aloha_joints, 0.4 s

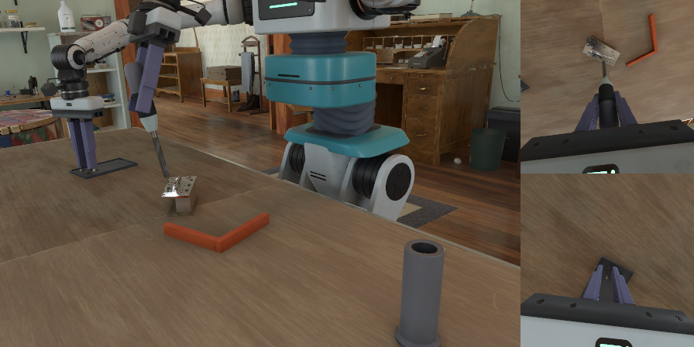R joints 84 38 -101 67 -89 75 0, 568 -289 33, 0 1 -100, 50 -87 -1, 22. L joints 92 18 -83 93 69 -96 71, 542 59 210, 37 9 -92, 1 100 10, 34. Torso joints 337. Base. Camera 829 835 323, -55 -78 -30, -81 59 -5
[1.599, 0.320, -1.456, 1.630, 1.211, -1.671, 1.244, 0.27, 1.463, 0.665, -1.755, 1.176, -1.549, 1.301, -0.004, 0.17, 0.337, 0.000, 0.000, 0.000]

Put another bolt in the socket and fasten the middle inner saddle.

[1.600, 0.320, -1.454, 1.631, 1.212, -1.673, 1.245, 0.00, 1.458, 0.660, -1.758, 1.173, -1.558, 1.293, 0.002, 0.17, 0.337, 0.000, 0.000, 0.000]
